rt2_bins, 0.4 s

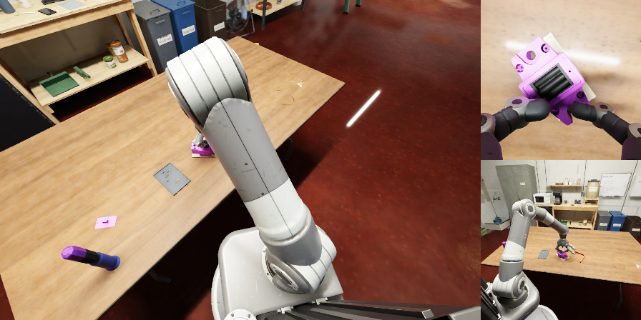R 615 170 79, 9 8 -99, 65 -76 0, 24, tips 0 -25 158, 30 124 157, 0 22 160, -30 122 159. Base. Camera 10 143 771, 56 -11 -82, -19 -98 0

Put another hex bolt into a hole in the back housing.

0 114 162 130 125 131 34 214 128 128 128 128 128 128 128 128 128 128 128 128 128 128 128
